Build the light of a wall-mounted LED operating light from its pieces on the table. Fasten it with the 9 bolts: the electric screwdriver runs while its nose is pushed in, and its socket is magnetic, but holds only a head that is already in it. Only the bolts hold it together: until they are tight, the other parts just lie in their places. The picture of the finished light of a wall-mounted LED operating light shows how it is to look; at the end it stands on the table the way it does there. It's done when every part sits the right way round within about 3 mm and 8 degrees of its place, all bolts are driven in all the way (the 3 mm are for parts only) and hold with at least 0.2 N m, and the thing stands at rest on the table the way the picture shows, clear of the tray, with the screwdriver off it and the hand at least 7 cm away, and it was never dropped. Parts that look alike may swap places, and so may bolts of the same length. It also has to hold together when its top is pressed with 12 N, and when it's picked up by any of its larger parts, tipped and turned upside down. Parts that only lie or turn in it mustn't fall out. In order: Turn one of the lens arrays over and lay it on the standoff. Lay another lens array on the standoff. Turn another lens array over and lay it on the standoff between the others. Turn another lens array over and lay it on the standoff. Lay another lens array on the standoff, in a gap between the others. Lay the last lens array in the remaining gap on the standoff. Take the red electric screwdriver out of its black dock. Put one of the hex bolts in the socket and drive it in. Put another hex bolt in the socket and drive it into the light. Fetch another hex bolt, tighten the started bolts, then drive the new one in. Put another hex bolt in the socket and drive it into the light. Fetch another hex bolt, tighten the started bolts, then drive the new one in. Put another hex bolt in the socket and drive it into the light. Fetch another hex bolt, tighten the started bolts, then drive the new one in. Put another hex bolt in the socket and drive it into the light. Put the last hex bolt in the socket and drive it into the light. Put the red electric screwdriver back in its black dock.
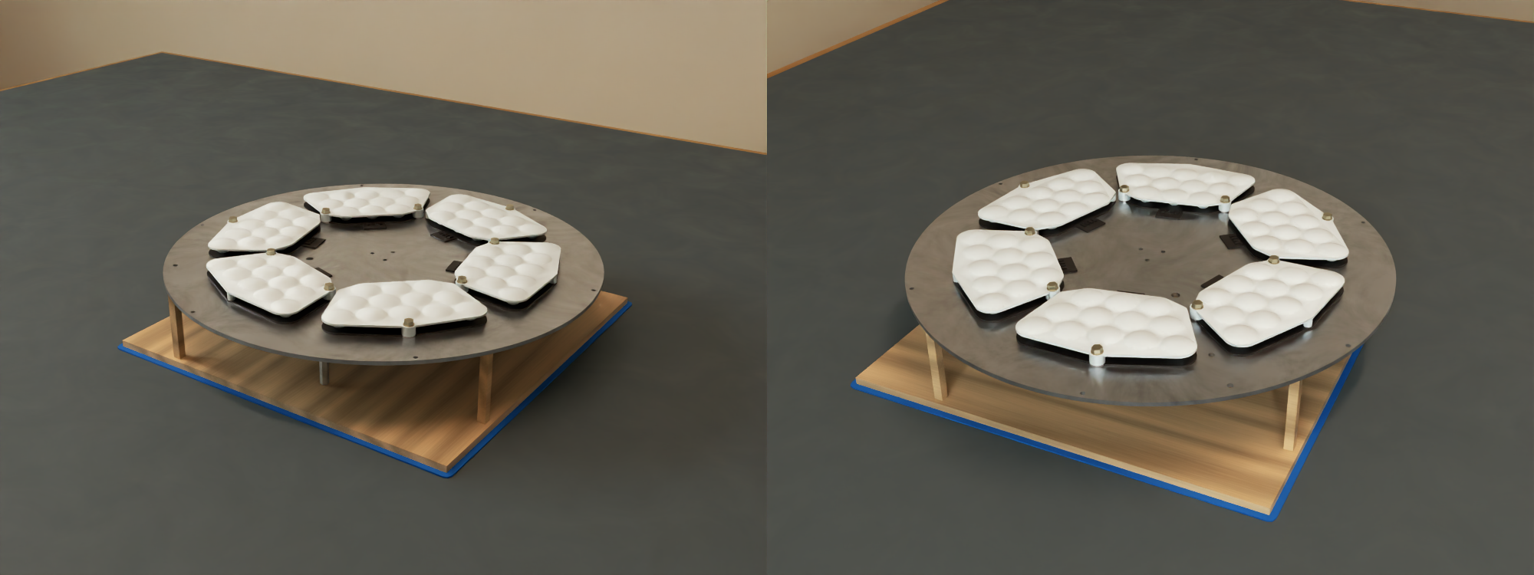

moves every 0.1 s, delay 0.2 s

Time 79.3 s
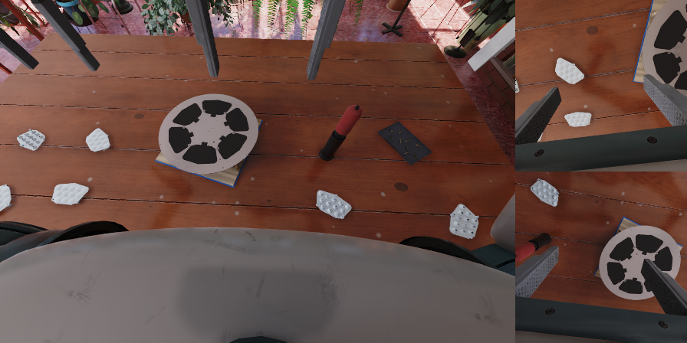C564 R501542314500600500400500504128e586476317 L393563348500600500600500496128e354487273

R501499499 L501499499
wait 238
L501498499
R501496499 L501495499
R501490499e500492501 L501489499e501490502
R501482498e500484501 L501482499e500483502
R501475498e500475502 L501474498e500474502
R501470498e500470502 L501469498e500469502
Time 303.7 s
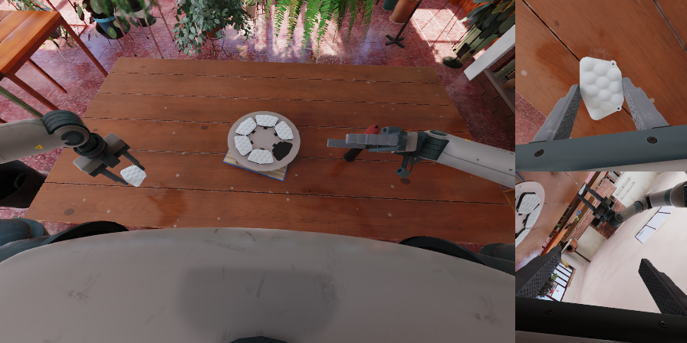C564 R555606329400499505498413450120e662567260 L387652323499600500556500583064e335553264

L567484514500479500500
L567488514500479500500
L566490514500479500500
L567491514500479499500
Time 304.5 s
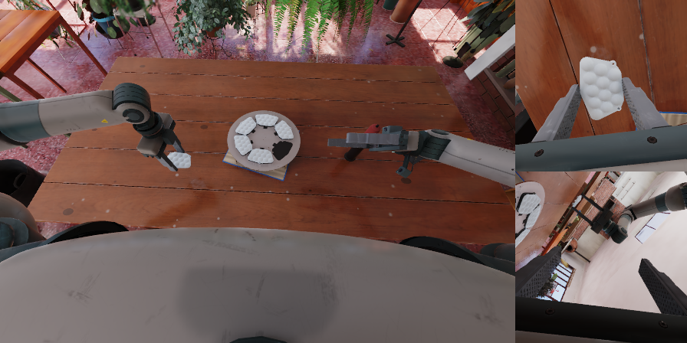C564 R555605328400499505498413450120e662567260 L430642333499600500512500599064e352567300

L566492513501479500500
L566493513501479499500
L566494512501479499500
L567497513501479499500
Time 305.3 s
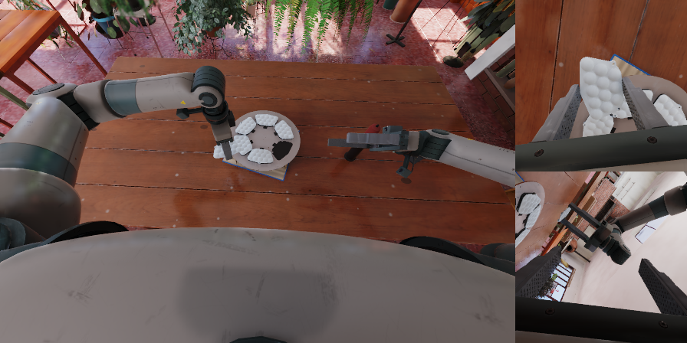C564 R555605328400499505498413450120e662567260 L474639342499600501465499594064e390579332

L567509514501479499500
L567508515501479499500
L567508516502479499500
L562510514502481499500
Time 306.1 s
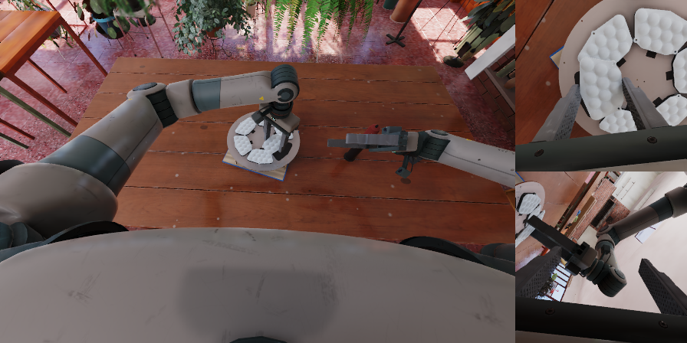C564 R555605328400499505498413450120e661567260 L517646353498600501427498568064e434586341

L505517501
L500509500
hold
L499501499
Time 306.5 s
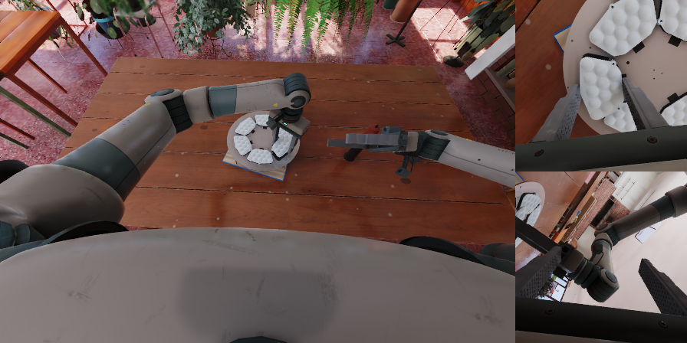C564 R555605328400499505498413450120e661567260 L524653354499600501421498562064e441590340

hold
hold
hold
hold
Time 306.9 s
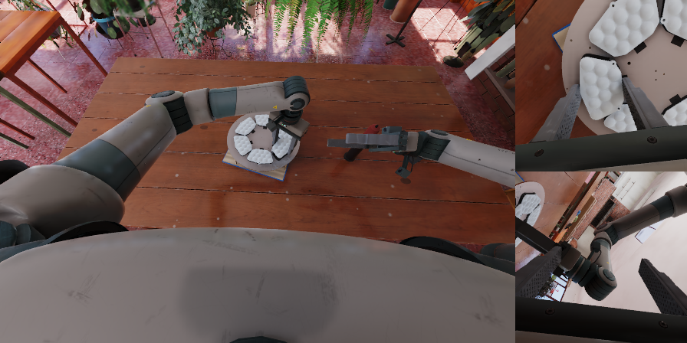C564 R555605328400499505498413450120e661567260 L524654354499600502421498562064e440591339

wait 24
L499500499
L498501499500499501500
L498503499
L498505499
L498506498
L498506498
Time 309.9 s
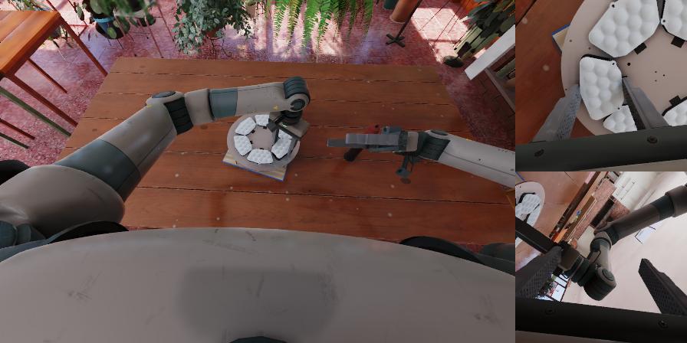C564 R555605328400499505498413450120e661567260 L524655354498600501421498561064e441591339

L498505499
L499504499
L499503499
hold
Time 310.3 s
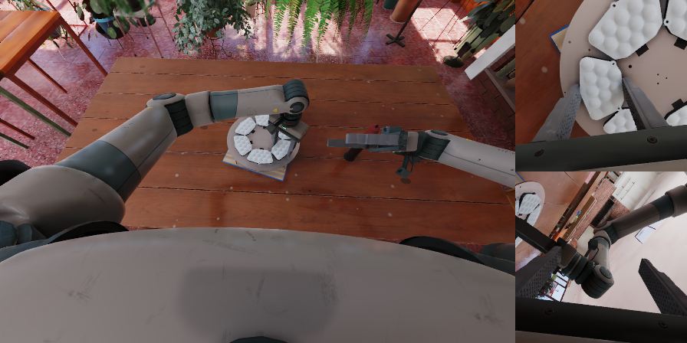C564 R555605328400499505498413450120e661567260 L523657354498600501421498561064e441592339

L499501499
L499501499500500500500
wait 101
L499501499500500500514
R499497499
R498493499
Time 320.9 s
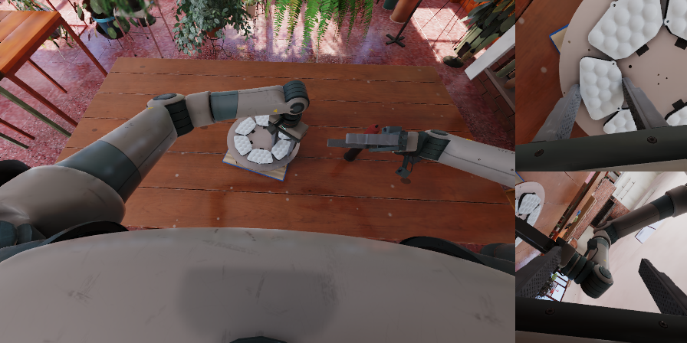C564 R555605328400499505498413450120e661567260 L524657354498600502421497561064e441592339

R498488499
R498482499
R498481498
R498482498
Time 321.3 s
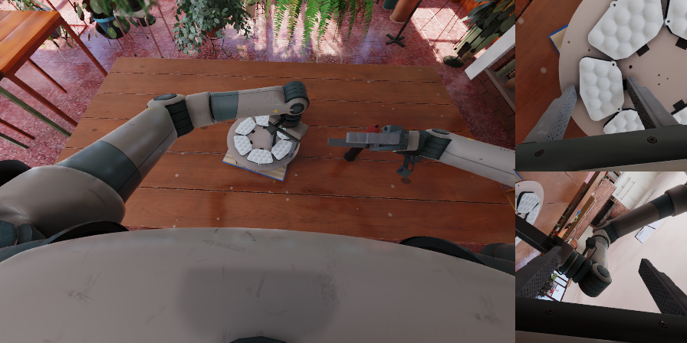C564 R555604328400499505498413450120e661566259 L523658354498600501421497561078e441592339

R499488498 L499497499
R499493499 L499493499
L499486499
L499477499
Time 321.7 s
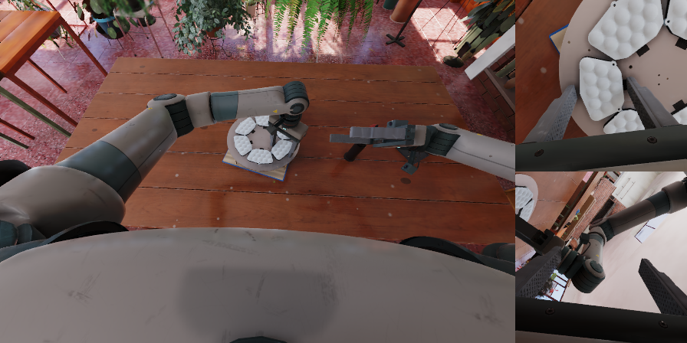C564 R555599328400499505498413450120e662564258 L523658354498600501421497561078e441592339

L498466499
L498456499
L497446499e499460517
L497440499e499444521
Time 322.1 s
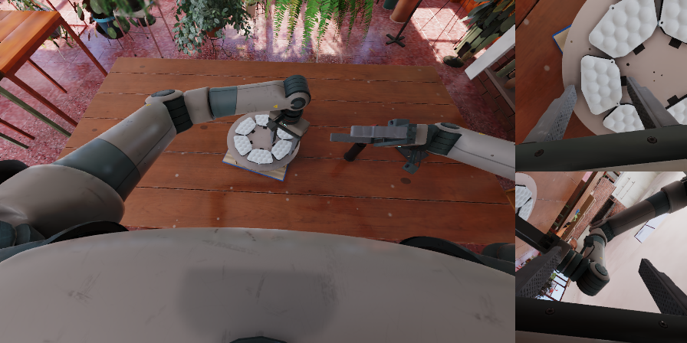C564 R555598328400499505498413450120e662564258 L523652354498600502421497561078e441589340

L497436499e499437521
L498436499e500435517
L498438500e501440513
L499443500
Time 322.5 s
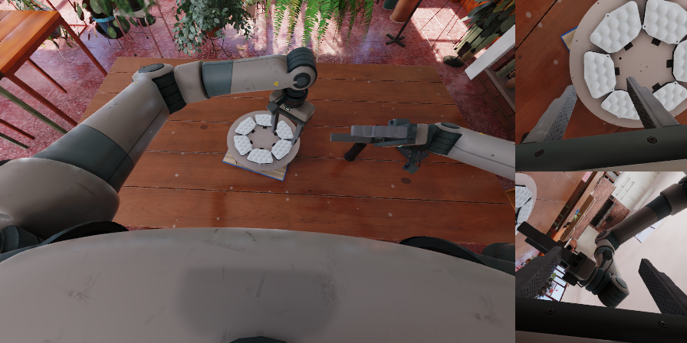C564 R555597328400499505498413450120e662563258 L523633354498600502421497561078e440574346

L500454500e503462506
Re500499502 L501466499e504470503
L500479499
hold
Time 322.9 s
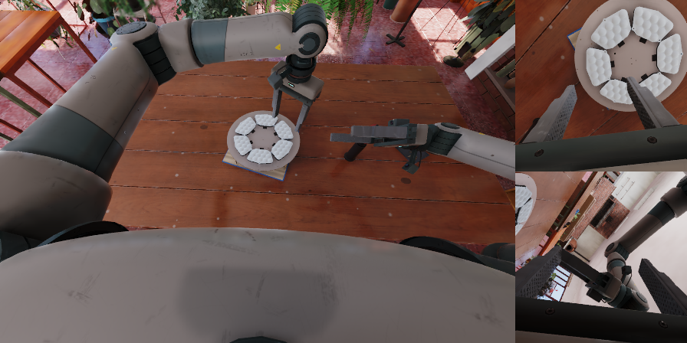C564 R555597328400499505498413450120e662564258 L523616354498600502421497561078e440557350

hold
hold
hold
hold
hold
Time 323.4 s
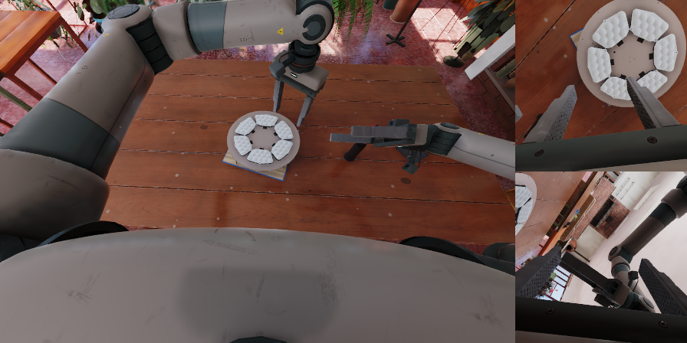C564 R555598328400499505498413450120e662563258 L523610354498600501421497561078e440552350

L499499499
hold
B500498500
B500492500
B500482500
B500470500
B500460501
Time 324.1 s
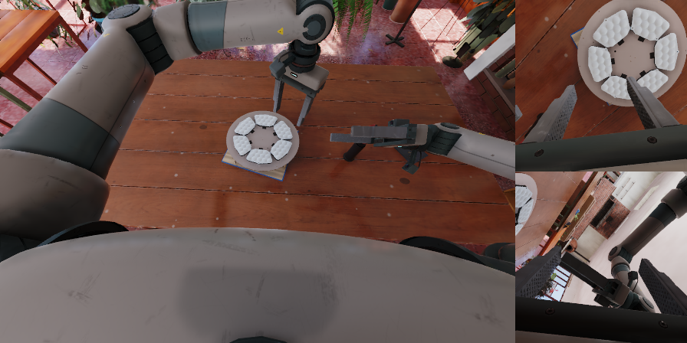C564 R555598328400500505498413450120e663563258 L523610354498600501421498561078e441552350

B500451501
B499445500
B499441500
B500439501
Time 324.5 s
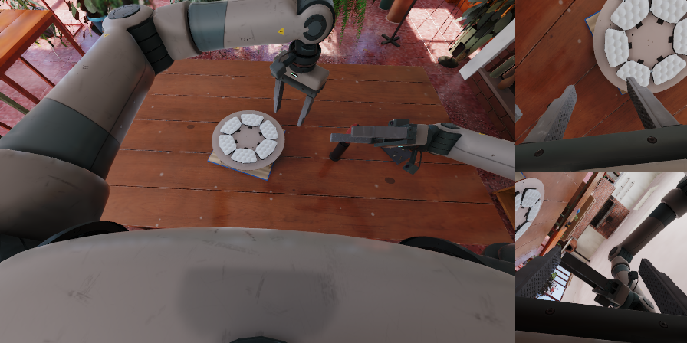C564 R555598328400499505498413450120e663563258 L524610354498600501421498561078e441552350

B500438501
B499440501
B499444501
B500451500
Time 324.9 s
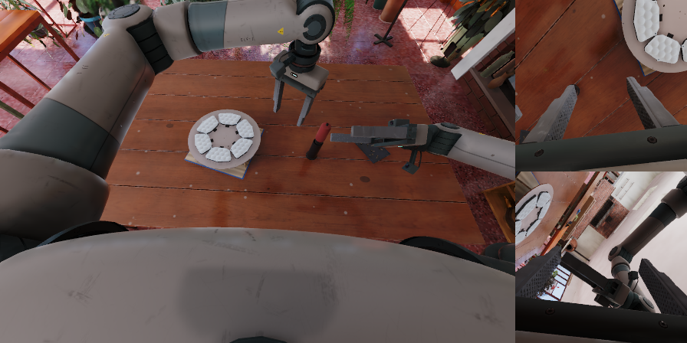C564 R555598328400499505498413450120e659563258 L523610354498600501421497561078e437552350

B500459500
B500468500
B500478501
B500490500
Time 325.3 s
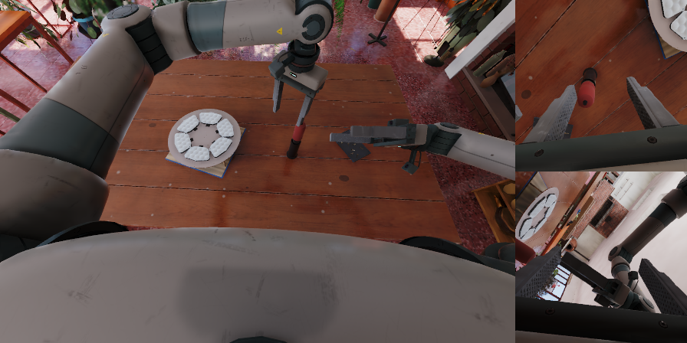C564 R554598328400499505498413450120e659563259 L522610354498600501421497561078e437552350

hold
hold
hold
hold
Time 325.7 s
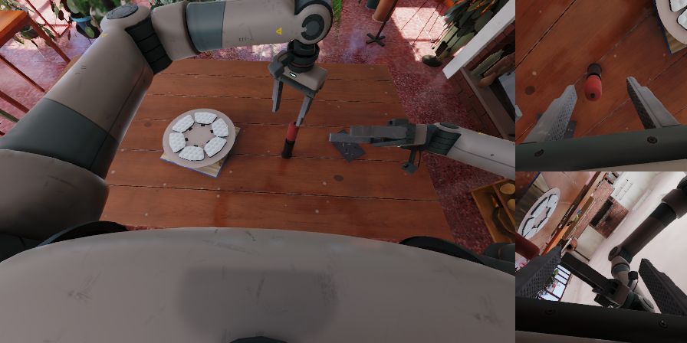C564 R554598328400499505498413450120e662563259 L522610354498600501421497561078e439552350

hold
hold
hold
hold
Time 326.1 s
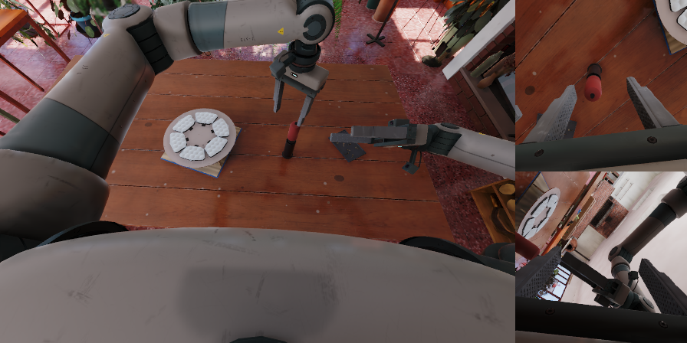C564 R555598328400499505498413450120e662563258 L523610354498600501421497561078e440552350

hold
hold
hold
hold
hold
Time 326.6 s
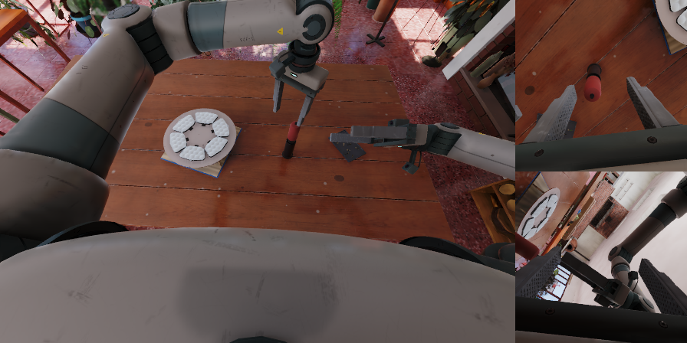C564 R555598328400499505498413450120e662563258 L523610354498600501421497561078e440552350

hold
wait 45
L500499499500501500494
L502499500500504500500
L505498501500509499500
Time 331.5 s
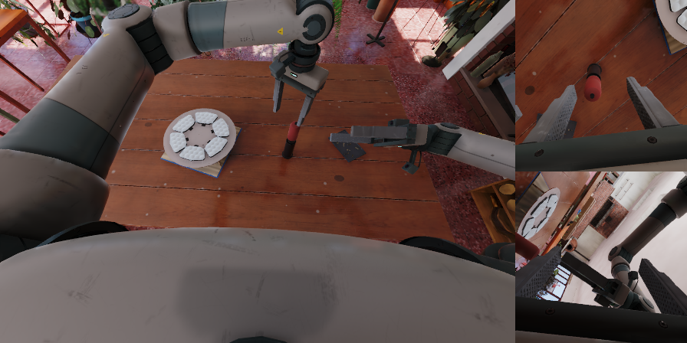C564 R555598328400499505498413450120e662563258 L523610354498600501421497561078e440552350

L510497501499515499500
L515497502499522499500
L519499503499526499500
L519502503499527498500
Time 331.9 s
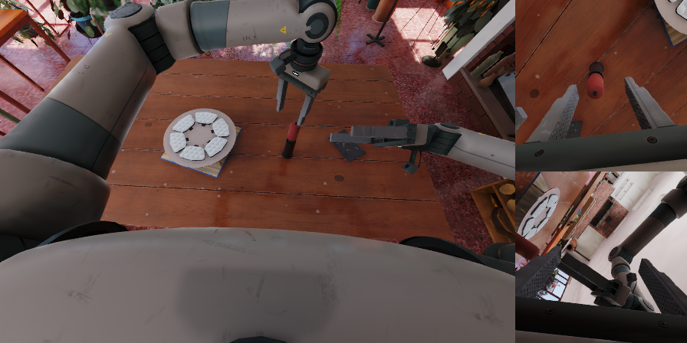C564 R555598328400499505498413450120e662563258 L525609355499600501428498570072e441551350

L515507503500522498500
L510509501500516499500
L505510501
L502508500
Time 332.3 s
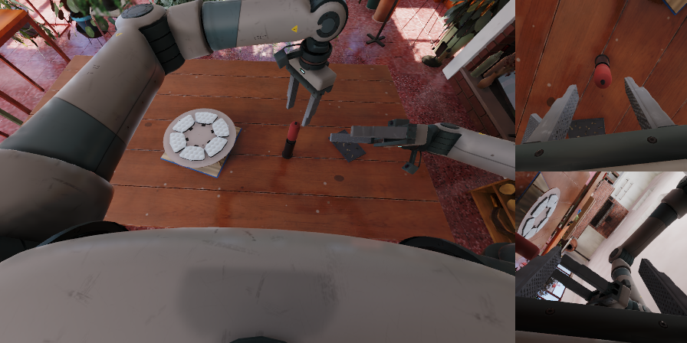C564 R554598328400499505498413450120e662563258 L531611356500600500450500587072e446551350

L500505499500501499500
hold
hold
hold
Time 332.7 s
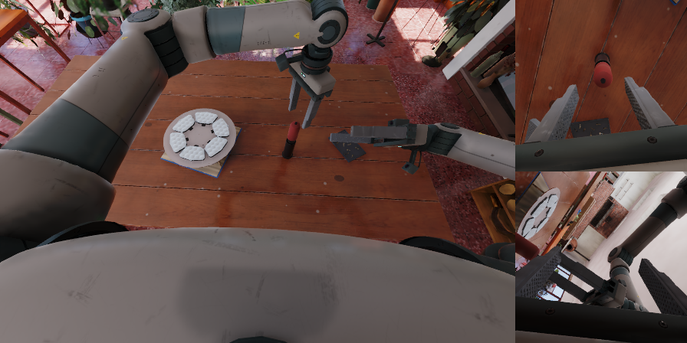C564 R554598328400499505498413450120e662563258 L532613357500600500455500589072e448553349

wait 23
L499503500
L499509501
L498518501
L497527502
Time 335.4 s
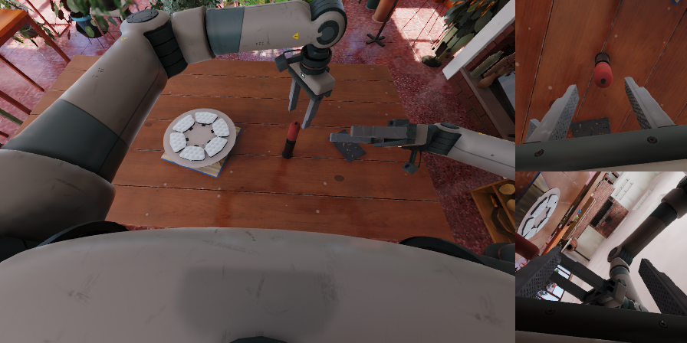C564 R554598328400499505498413450120e662563258 L532614357501600500455500589072e447553349

L497535502
L498540501500500500500
L498541500
L498541498
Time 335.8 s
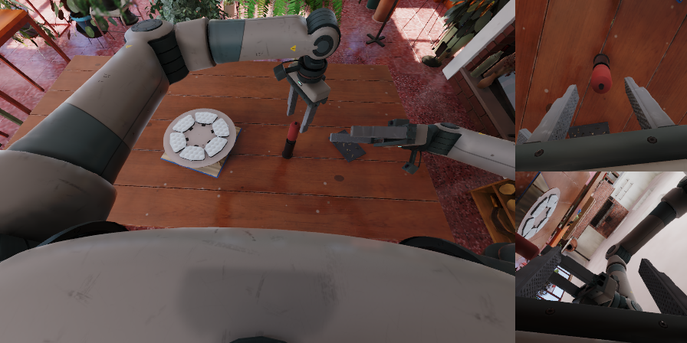C564 R554598328400499505498413450120e662563258 L532622357501600500455500589072e447558349

L499535498
L499528498
L500518499
L500511499
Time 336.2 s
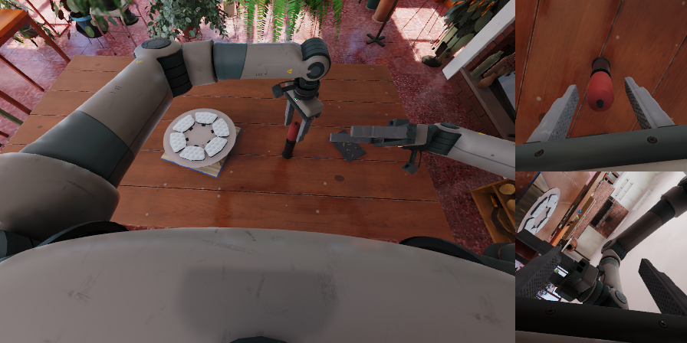C564 R554598328400499505498413450120e662563258 L532635357500600500455500589072e447565348

hold
hold
hold
L499499499500500500460
